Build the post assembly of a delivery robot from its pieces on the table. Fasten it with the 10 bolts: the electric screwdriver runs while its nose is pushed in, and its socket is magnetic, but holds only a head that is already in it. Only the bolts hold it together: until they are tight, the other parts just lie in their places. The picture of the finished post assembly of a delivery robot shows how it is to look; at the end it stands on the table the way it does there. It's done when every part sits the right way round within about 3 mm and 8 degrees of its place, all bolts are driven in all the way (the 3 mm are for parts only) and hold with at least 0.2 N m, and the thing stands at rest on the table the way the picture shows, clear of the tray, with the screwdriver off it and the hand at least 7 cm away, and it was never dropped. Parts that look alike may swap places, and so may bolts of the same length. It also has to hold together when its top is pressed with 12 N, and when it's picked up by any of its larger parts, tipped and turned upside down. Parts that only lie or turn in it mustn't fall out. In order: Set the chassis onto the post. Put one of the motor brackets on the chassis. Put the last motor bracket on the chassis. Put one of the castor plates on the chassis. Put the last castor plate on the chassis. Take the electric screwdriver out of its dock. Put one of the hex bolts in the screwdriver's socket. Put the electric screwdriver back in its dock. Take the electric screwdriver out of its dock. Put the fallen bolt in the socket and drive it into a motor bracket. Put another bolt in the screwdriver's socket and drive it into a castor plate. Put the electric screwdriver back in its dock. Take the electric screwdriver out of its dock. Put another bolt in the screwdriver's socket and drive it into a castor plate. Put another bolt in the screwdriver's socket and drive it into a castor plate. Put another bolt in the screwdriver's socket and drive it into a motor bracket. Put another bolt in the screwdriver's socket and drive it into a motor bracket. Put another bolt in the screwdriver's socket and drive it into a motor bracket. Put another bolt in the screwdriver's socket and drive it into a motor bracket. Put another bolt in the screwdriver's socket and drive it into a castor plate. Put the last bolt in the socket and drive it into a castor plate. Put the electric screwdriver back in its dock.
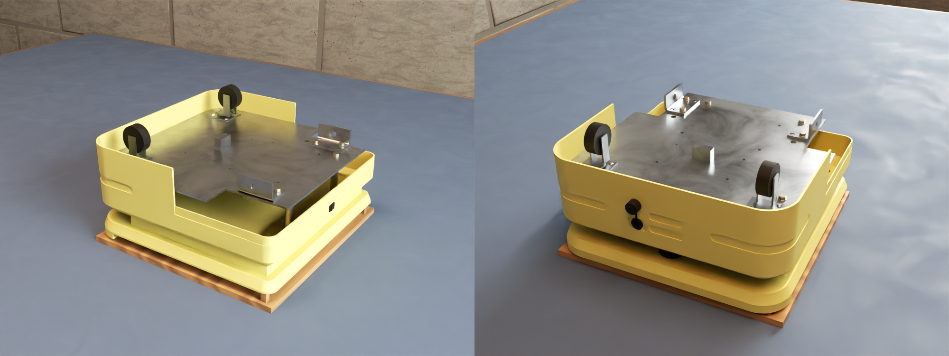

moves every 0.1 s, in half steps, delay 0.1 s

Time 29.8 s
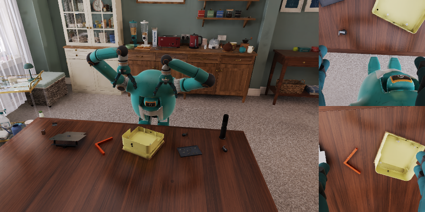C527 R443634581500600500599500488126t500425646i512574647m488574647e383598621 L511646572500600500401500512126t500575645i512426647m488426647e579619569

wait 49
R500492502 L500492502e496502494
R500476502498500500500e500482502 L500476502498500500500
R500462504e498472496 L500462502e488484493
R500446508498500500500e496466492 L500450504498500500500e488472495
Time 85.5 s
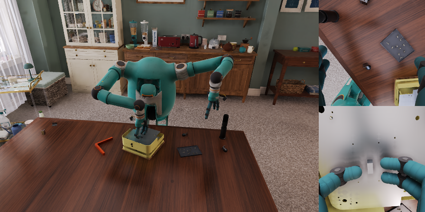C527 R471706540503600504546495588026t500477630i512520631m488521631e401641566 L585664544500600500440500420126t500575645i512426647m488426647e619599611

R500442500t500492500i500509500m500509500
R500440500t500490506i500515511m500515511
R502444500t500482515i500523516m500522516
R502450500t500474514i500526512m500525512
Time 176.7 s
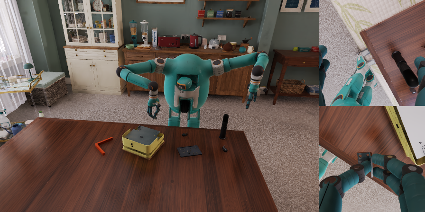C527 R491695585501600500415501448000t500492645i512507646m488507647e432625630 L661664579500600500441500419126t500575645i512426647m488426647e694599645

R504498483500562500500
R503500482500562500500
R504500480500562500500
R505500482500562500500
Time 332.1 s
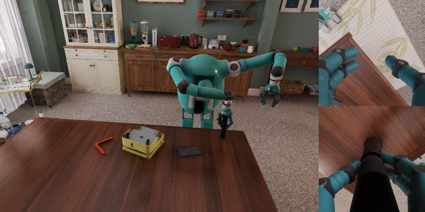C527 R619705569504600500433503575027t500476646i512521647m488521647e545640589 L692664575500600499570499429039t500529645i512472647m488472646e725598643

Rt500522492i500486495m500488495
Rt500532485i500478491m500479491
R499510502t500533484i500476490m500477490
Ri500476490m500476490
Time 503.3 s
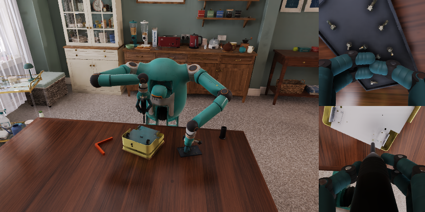C527 R475674569500600505400500501022t500480645i512521647m488518646e400621572 L547731529493598520464516408000t500505628i512496630m488495630e606640556

L503474501t500498499i500501499
L503470501
L502476499
L500484500
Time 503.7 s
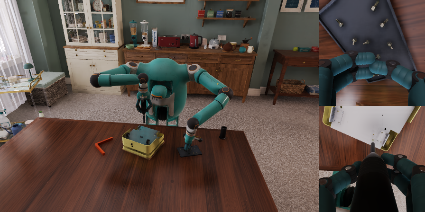C527 R475674569500600505400500501022t500480645i512521647m488518646e400621572 L547725529493598520464516408000t500505628i512496630m488496630e608637557

hold
hold
L500500500
hold
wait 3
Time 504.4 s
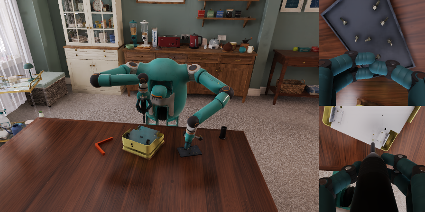C527 R475674569500600505400500501022t500480645i512521647m488518646e400621572 L547723529493598520464516408000t500505628i512496630m488496630e608636557

L500504500
L500510500
L500520500
L497526499499500498500
L497524499
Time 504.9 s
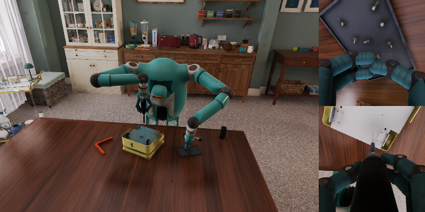C527 R475674569500600505400500501022t500480645i512521647m488518646e400621572 L547725529493598520464516408000t500505628i512496630m488496630e607638557

L502518499
L503514501
L501508502
L500504500
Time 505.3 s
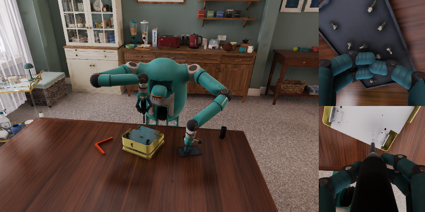C527 R475674569500600505400500501022t500480645i512521647m488518646e400621572 L547730529494598520464516408000t500505628i512496630m488496630e606640556

hold
hold
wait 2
Lt500500499m500500499
Lt500504500i500496500m500496500
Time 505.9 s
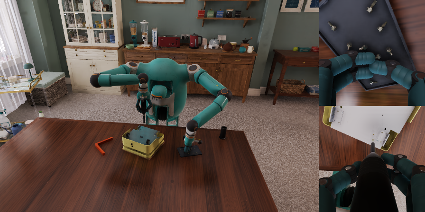C527 R475674569500600505400500501022t500480645i512521647m488518646e400621572 L547730529494598520464516408000t500505628i512496630m488496630e606640556

Lt500508502i500492501m500493501
Lt500508502i500491501m500492501
hold
Li500497500
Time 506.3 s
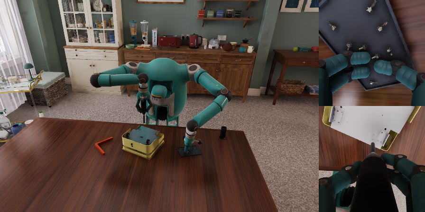C527 R475674569500600505400500501022t500480645i512521647m488518646e400621572 L547730529494598520464516408007t500512629i512489630m488489630e606640556

hold
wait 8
L500496500t500499500
L500488500t500496498i500503499m500502499
L500476500t500492496i500506498m500505498
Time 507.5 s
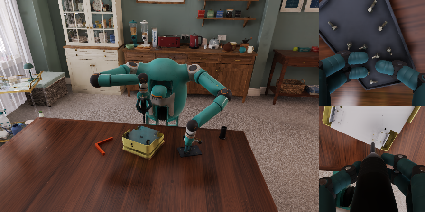C527 R475674569500600505400500501022t500480645i512521647m488518646e400621572 L547730529494598520464516408009t500513629i512487630m488487630e606640556

L500462500t500490494i500508496m500508496
L500456500t500493496i500506497
L498464501t500505503i500498502m500498502
L499480503t500507505i500496503
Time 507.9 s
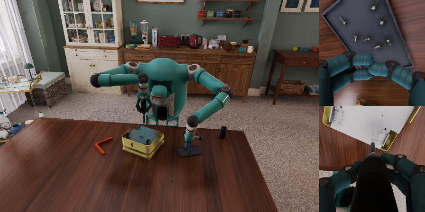C527 R475674569500600505400500501022t500480645i512521647m488518646e400621572 L547721529494598519464516408000t500505625i512493628m488493628e608635556

L500492500
hold
hold
hold
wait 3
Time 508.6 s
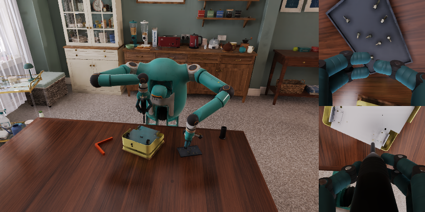C527 R475674569500600505400500501022t500480645i512521647m488518646e400621572 L547720529494598520464516408004t500511629i512490630m488489630e608635557

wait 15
L500504500498498501500
L501512497496494500500
L500526496495492498500
L500538496495494498500
L501538497495496498500
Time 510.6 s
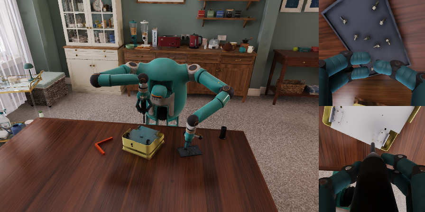C527 R475674569500600505400500501022t500480645i512521647m488518646e400621572 L547723529493598517467514407004t500511629i512490630m488489630e608636557

L502528499
L500520500
L500514500
L502508499
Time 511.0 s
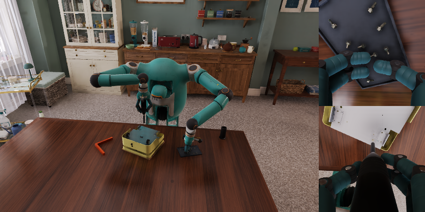C527 R475674569500600505400500501022t500480645i512521647m488518646e400621572 L547730528494599514469512406004t500511629i512490630m488489630e607640557

hold
hold
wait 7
L498502501
hold
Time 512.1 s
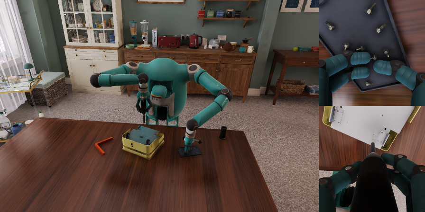C527 R475674569500600505400500501022t500480645i512521647m488518646e400621572 L547731528494599514469512406004t500511629i512490630m488489630e607640557

hold
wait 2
Lt500495500i500505500m500504500
L500502500
Lt500495500i500505500m500505500
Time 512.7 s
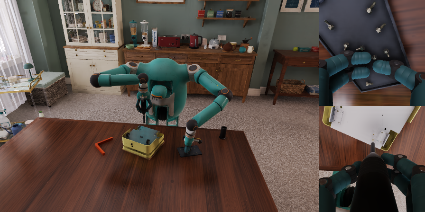C527 R475674569500600505400500501022t500480645i512521647m488518646e400621572 L547731528494599514469512406000t500509629i512492630m488491630e607640557

Lt500501500i500501500m500501500
Lt500499499i500501499m500501499
Lt500498498i500502499m500501499
L500502500t500498499
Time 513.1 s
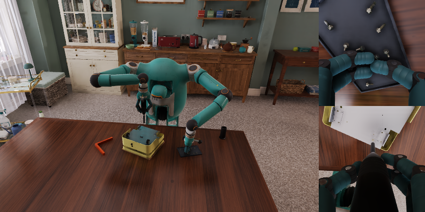C527 R475674569500600505400500501022t500480645i512521647m488518646e400621572 L547731528494599514469512406000t500506629i512495630m488494630e607640557

Li500501500
hold
hold
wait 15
Lt500498499i500501500m500501500
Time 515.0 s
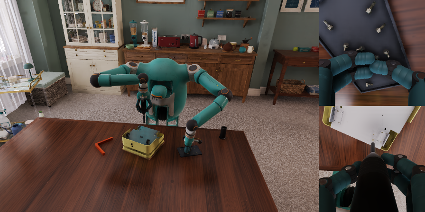C527 R475674569500600505400500501022t500480645i512521647m488518646e400621572 L547731528494599514469512406000t500506628i512495630m488494630e607641557

L500500500
L500496500
L500488500
L500482500
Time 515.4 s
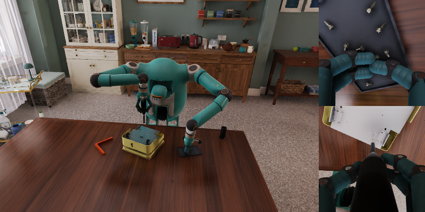C527 R475674569500600505400500501022t500480645i512521647m488518646e400621572 L547731528494599514469512406000t500505628i512495630m488495630e607640557

L500476500m500501499
L500472500i500502499
Ri500472486 L500476500
L500482500m500501500
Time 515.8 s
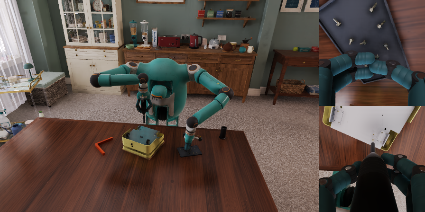C527 R475674569500600505400500501022t500480645i512521647m488518646e400621572 L547725528494599514469512406000t500505628i512496630m488495629e608638557

hold
hold
hold
hold
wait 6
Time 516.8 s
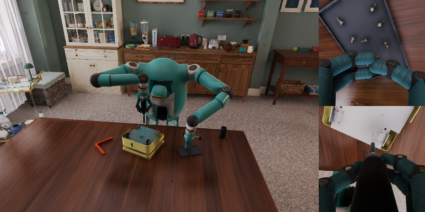C527 R475674569500600505400500501022t500480645i512521647m488518646e400621572 L547724528494599514469512406000t500505628i512496630m488495630e608636557

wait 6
R503498501 L500494500
R508498498 L500484500
R520496495 L500468500497502504500
R534492492m500478490 L496452500494508510500
R546492493 L489452496486518516500
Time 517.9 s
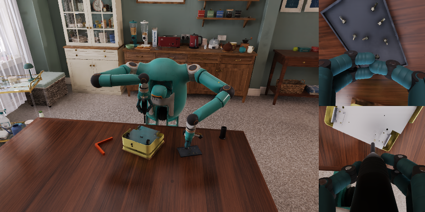C527 R477674568500600505400500501022t500480645i512521647m488518646e402621570 L547720528493599514468511406000t500505628i512496630m488495630e610634557

R556494495 L480468492476530525500
R561496497 L479482493471536532500
R563492496 L479482494469538533500
R561490497 L479482499467538532500
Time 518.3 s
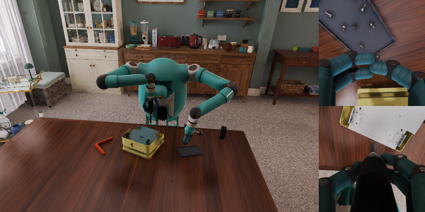C527 R489673567500600505400500501022t500480645i512521647m488518646e414621563 L543712526477597501450489414000t500505628i512496630m488495630e617631562

R558492496 L478488506466538530500
R559492493 L480494514466538530500
R563492492 L481498520463536529500
R563492492 L481502525461536530500e532510538
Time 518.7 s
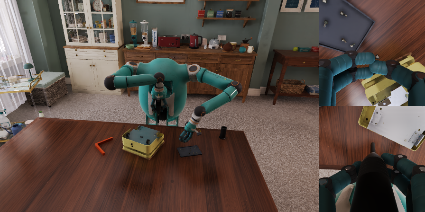C527 R502671566500600505400500501022t500480645i512521647m488518646e428620559 L538709527454588487434456439000t500505628i512496630m488495630e626633570

R563492492 L480504532460534528500
R557492494 L484504535462530527500t500498499
R548494494 L488502535468526525500t500497499i500502499m500502499
R542496495 L489502532470522521500t500497498
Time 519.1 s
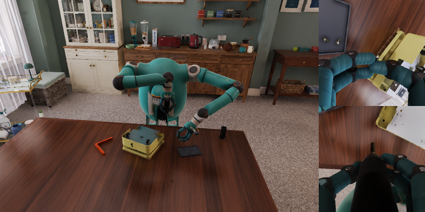C527 R516670564500600505400500501022t500480645i512521647m488518646e441619556 L533709533432570478435429474000t500505628i512496630m488495630e632636579

R536496496 L491502531472518520500t500496498i500503499m500503499e514522529
R530496497 L493504532475514517500i500504498
R526498498 L495504531477514516500t500495497m500503498
R524500499 L493506532477514516500i500505498m500504498
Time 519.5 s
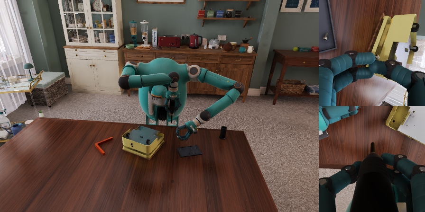C527 R524669563500600505400500501022t500480645i512521647m488518646e449618556 L531709540420554475445417498000t500504629i512496630m488496630e636641585

R521502498 L499508534473512518500e510592589
R513506500 L499510538470512521500t500495496i500505497
R506512499 L500514542468512522500e484608617
R504512500 L504508549464512526500
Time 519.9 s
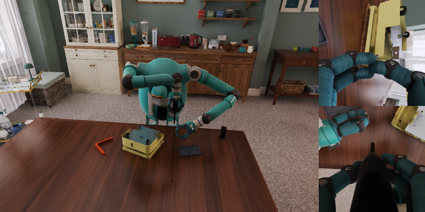C527 R528671563500600505400500501022t500480645i512521647m488518646e454618556 L530711548411538475457412520000t500504629i512497630m488496629e638662605

R503516501 L507500561458512532500t500494496i500505497m500504498
R499516503 L503492556461508530500
R499514503 L487484537471504523500t500494496i500505497
R498510501 L477484516482502513500
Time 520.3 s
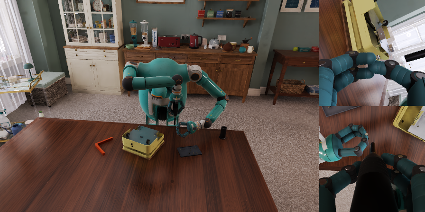C527 R529675563500600505400500501022t500480645i512521647m488518646e454621556 L531709561404508475480415549000t500504628i512497630m488497629e626684636

R498506501 L479492503
R500502500 L487496500
hold
hold
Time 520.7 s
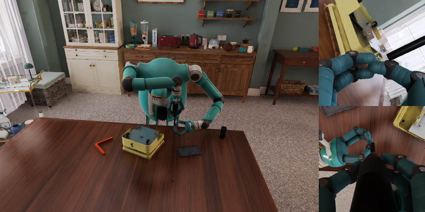C527 R529676563501600505400500501022t500480645i512521647m488518646e454621556 L527707561403503475484417554000t500504628i512497630m488497629e624686636

hold
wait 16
L499500503
L500498504
L499496507498500501500
